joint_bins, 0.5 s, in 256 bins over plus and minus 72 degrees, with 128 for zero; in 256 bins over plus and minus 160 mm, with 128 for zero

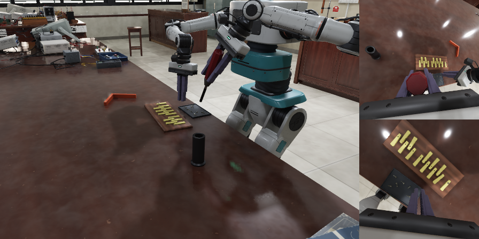R joints 79 27 -90 105 -104 85 49, 427 -65 54, 6 3 -100, 48 -88 0, 9. L joints 85 71 -71 123 -87 71 -121, 457 208 230, 37 -38 -85, 2 -91 42, 33. Torso joints 321. Base. Camera 973 1037 489, -40 -82 -40, -90 44 0

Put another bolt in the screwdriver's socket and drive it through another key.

123 117 131 123 127 136 194 19 124 146 132 126 141 124 114 0 128 128 128 128
